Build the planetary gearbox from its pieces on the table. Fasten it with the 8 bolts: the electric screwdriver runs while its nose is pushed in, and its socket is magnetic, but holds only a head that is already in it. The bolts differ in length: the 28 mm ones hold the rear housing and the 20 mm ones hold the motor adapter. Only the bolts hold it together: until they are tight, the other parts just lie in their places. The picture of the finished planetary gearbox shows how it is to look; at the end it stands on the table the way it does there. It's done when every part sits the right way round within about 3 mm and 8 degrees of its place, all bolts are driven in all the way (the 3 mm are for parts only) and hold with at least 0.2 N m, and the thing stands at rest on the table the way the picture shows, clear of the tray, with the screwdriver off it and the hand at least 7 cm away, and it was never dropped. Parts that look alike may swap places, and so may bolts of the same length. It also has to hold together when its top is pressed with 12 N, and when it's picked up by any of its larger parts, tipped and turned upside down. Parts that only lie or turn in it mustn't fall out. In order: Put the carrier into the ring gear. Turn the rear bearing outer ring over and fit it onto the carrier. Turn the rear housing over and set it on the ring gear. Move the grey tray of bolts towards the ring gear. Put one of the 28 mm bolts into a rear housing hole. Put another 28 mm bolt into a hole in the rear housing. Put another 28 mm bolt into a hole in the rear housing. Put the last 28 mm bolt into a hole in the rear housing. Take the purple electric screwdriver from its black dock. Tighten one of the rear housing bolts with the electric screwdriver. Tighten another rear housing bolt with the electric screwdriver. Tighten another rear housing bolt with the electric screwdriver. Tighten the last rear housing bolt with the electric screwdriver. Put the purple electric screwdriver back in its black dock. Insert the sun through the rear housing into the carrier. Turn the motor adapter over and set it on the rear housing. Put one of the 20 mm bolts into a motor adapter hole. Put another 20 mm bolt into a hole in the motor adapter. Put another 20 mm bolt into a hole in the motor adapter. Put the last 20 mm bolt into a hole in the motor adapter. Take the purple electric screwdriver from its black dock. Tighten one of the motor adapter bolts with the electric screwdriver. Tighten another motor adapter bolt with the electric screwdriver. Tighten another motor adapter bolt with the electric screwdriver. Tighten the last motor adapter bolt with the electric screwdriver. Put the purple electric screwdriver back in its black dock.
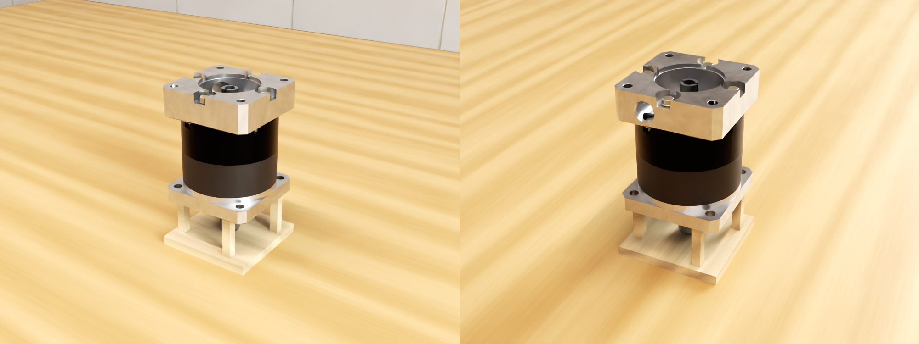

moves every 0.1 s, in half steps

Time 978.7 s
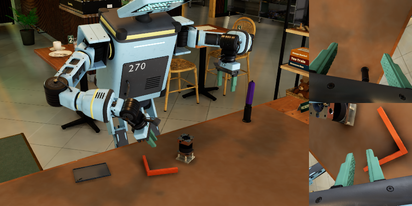C524 R495685569542586529482539410022e400626573 L581646627500600500448501586080e615608694

R428514480515544526500
R426516476515546526500
R426514476513546524500e459478513
R428512480513546524500
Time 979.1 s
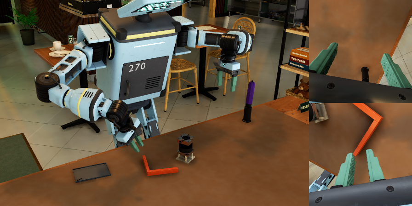C524 R479688564535590525446541427022e391623576 L581646627500600500448501586080e615608694

R429512482511548523500
R428516480510548522500
R427516474510548522500
R428516472508548521500
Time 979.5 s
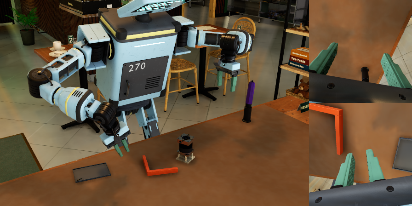C524 R464692559528594521418535455022e382620579 L581646627500600500448500586080e615608694

R430516473506550520500
R429514475506550520500
R427514477506550520500
R429514475505550519500
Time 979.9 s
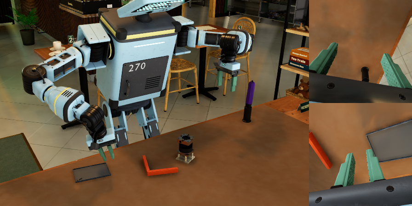C524 R448695554521596516403522491022e376618583 L581646627500600500448501586080e615608694

R429512475503550518500
R429512475503550518500
R426512476501552517500
R426514478500552516500
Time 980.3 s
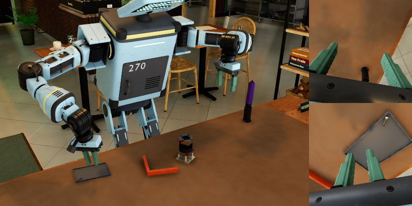C524 R432697548513598511405509529022e370616587 L581646627500600500448501586080e615608694

R431514479500550516500
R436516478498544515500
R447520479498536511500
R463524484500526507500
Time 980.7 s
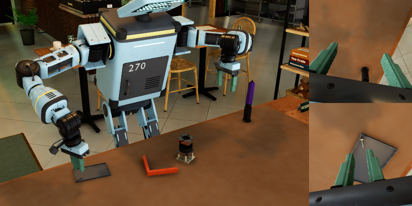C524 R420701544507599508418501557022e367614590 L581646627500600500448501586080e615608694

R479522492500514504500e505498496
R492518498498506503500
R499510497499502502500
R500508500
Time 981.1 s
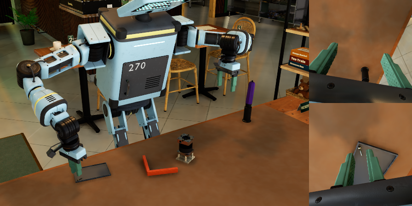C524 R418705543505600507420500561022e368615590 L581646627500600500448500586080e615607695

hold
hold
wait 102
R502500501500500500494
R503502502
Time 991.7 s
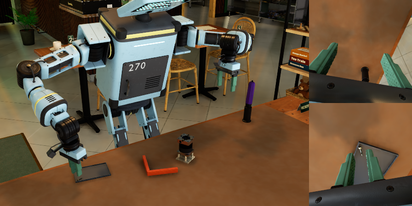C524 R418705543505600507420500561016e368615589 L581646627500600500448501586080e615607695

R506506506500500500494
R510510511500500500494
R512514515
R513518517
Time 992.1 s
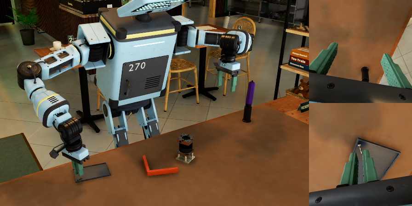C524 R420707546505600507420500561010e369616589 L581646627500600500448501586080e615607695

R515520518
R512518515
R506516509
R502514504500500500503
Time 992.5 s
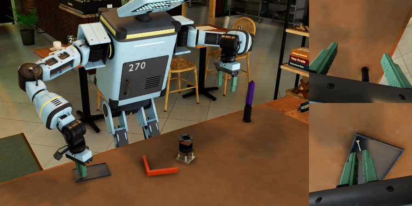C524 R422711548505600507420500560010e369617589 L581646627500600500448501586080e615607695

R501512503
R499510502
R500508500500500500496
R499506497
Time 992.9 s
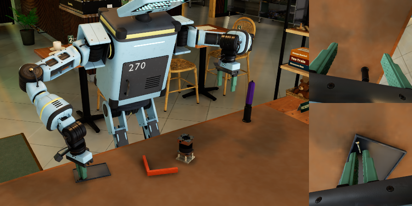C524 R423713549505600507420500560008e370618588 L581646627500600500448501586080e615607695

R498508499
hold
hold
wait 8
R500502500500500500497
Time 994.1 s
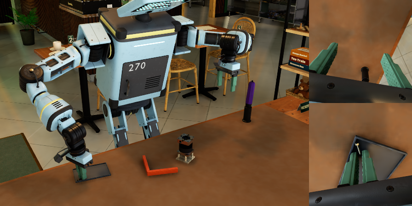C524 R422714549505600507420500561008e370618588 L581646627500600500448501586080e615607695

hold
R500502500500500500497
hold
hold
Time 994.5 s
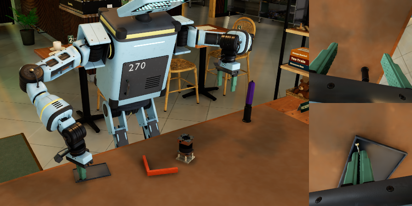C524 R422714548505600507420500561002e370618588 L581646627500600500448501586080e615607695

R498502499500500500505
hold
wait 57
R500500500
R501500503
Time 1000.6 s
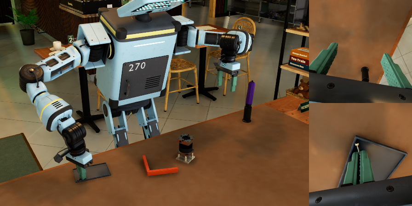C524 R422714548505600507420500561002e370618588 L581646627500600500448501586080e615607695

R503498507
R506496509
R509496512
R511498513
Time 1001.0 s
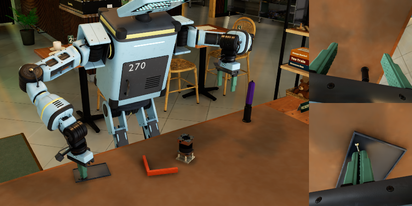C524 R423713550505600507420500561002e370618588 L581646627500600500448501586080e615607695

R511500516
R513500517
R515500518
R512502515
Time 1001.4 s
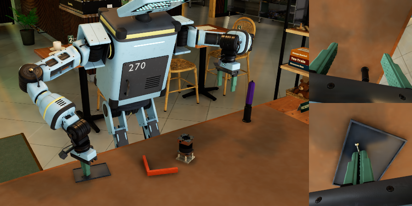C524 R426713554505600507420500561002e370618589 L581646627500600500448501586080e615607695

R510504511
R505504508
R504504505
hold
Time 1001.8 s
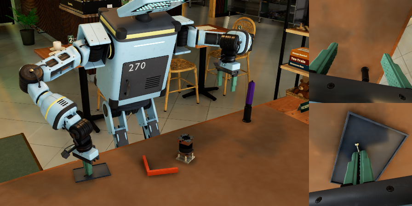C524 R428714556505600507420500561002e370619588 L581646627500600500448501586080e615607695

R502502501
hold
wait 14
R500502500500500500514
R500502500500500500508
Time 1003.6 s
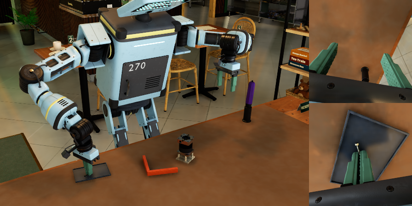C524 R428714556505600507420500561007e370619588 L581646627500600500448501586080e615607695

hold
hold
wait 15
R500500500
R500494500
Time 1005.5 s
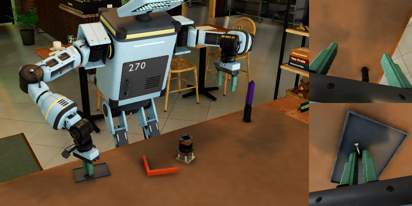C524 R428713556505600507420500561010e370619588 L581646627500600500448500586080e615607695

R498488499501500498500
R498482496505500496500
R494480494511500493503
R492480490520500486500
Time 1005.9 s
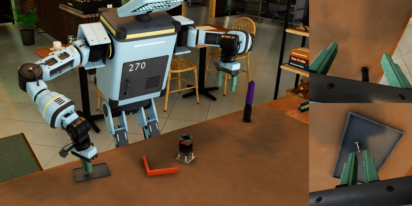C524 R427710555509599513420499561013e369617589 L581646627500600500448501586080e615607695

R488480485527500479500
R485480482535500474500
R484482481539500470500
R486482480540500468500
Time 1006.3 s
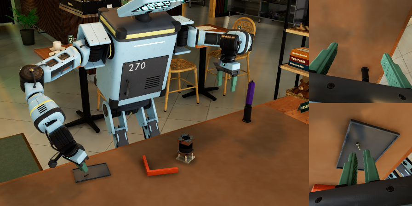C524 R424706551528588538421500561013e371619588 L581646627500600500448501586080e615607695

R488484481539500470500e543528472
R490492482536498473500
R492498483528500477504
R493504489521500485500
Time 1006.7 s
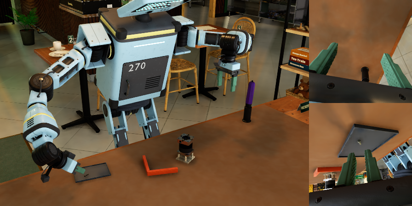C524 R422704548542572556420500560017e381626582 L581646627500600500448501586080e615607694

R495508492511500493500
R497512498504500498500
R497510501
hold
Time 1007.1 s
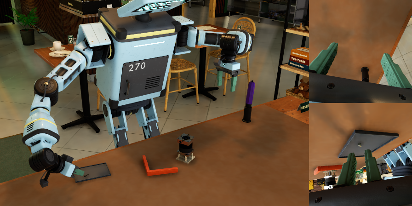C524 R421706547545567559420500560017e386630580 L581646627500600500448501586080e615607694

R500502500500500500503
hold
R500500500500500500495
hold
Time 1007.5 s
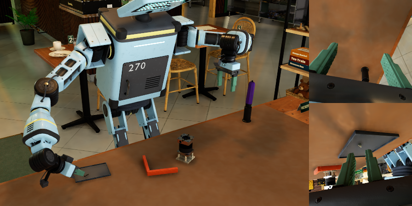C524 R421706547545567559420500560015e387630580 L581646627500600500448501586080e615607694

hold
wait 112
R502502501
R502504504
R503508507
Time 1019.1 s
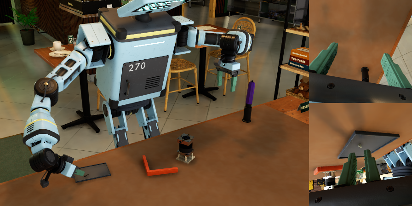C524 R421706547545567559420500560015e386631580 L581646627500600500448501586080e615607694

R505512510
R509516512
R509516515
R511516513
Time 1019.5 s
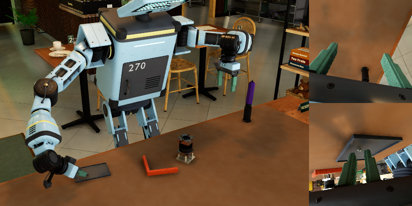C524 R423710550545567559420500560015e386631581 L581646627500600500448500586080e615607694

R510514511
R508512510
R506508506
R503504502
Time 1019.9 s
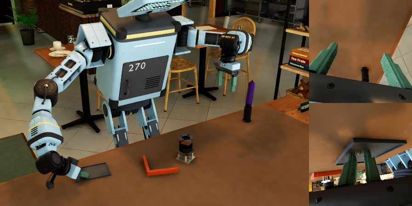C524 R425712552545567559420500560015e385632582 L581646627500600500448501586080e615607694

R502502501
hold
R500500500500500500495
hold
R500500500500500500497
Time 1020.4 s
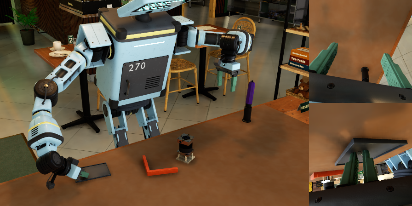C524 R425712552545567559420500560010e385633582 L581646627500600500448501586080e615607694

hold
R500500500500500500497
hold
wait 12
R502498501
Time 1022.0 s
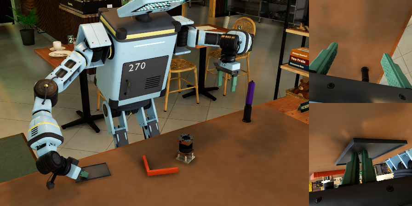C524 R425712552545567559420500560006e385633582 L581646627500600500448501586080e615607694

R502492501
R506482501498500499500
R517470503493496496500
R533464511484492492500
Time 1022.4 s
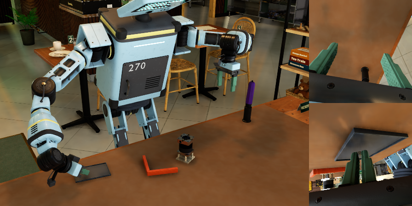C524 R427708552545568558420503559006e382630583 L581646627500600500448500586080e615607694

R552464522475488487500
R568466530467484482500e457462516
R581470533460478478500
R588474533455476477500
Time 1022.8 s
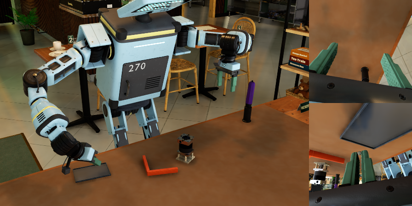C524 R441701558547575547415525546006e374622586 L581646627500600500448500586080e615608694

R595476532454474479500
R600478535455474482500
R600474535454474484500
R597470536453472485500e515494488
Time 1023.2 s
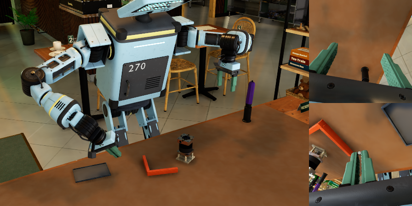C524 R462696565550581529414548515006e373621586 L581646627500600500448500586080e615608694

R593472536452472487500
R592474533452472490500
R591474532452470494500
R592472530451470496500
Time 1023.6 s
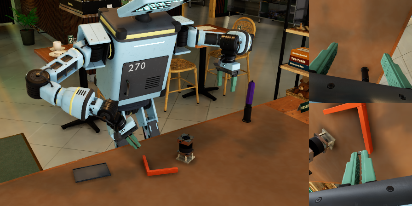C524 R482690573552585510418553478006e380622581 L581646627500600500448500586080e615608694

R592474533452470499500
R590476536452470501500
R590476534451472503500e595520464
R589476531450472505500
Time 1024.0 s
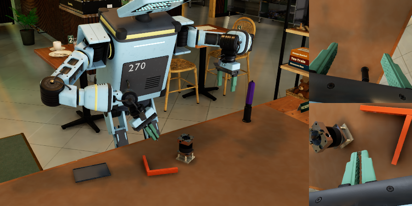C524 R502685580551585491427538443006e398627574 L581646627501600500448501586080e615608694

R592474533451470507500
R589476535454472510500
R576486530460476511500e614502490
R558496519469482509500
